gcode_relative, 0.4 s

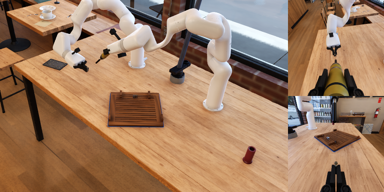R 469 -412 104, -9 97 -23, 100 9 0, 2. L 446 -198 310, 2 -83 -55, -99 4 -11, 33. Camera 1456 942 1137, -61 -52 -60, -68 73 6

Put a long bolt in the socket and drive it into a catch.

T1 G91 G1 X0.0 Y-0.1 Z0.0 A0.0 B0.0 C0.0 S0.0
T2 G91 G1 X0.7 Y-5.1 Z-3.5 A0.0 B0.0 C0.0 S0.0
